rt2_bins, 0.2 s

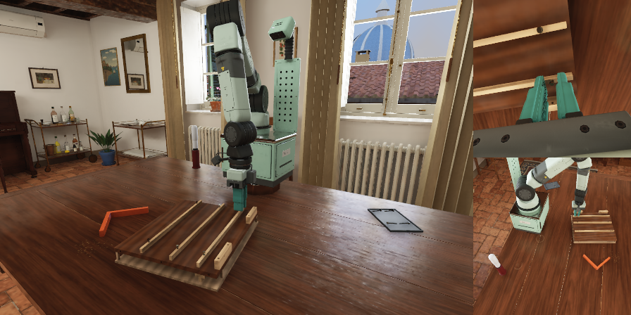R 326 127 71, 1 0 -100, -97 -23 -1, 17. Camera 928 534 406, -80 -55 -24, -57 82 -1

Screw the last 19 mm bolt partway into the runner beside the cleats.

0 128 128 128 128 127 150 208
